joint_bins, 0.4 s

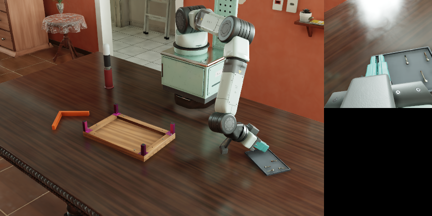R joints -64 78 -24 80 -96 -78 23, 198 463 27, -69 40 -60, 50 87 0, 6. Camera 1365 983 815, -67 -58 -46, -65 76 0

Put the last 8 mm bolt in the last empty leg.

130 114 113 145 125 131 128 9
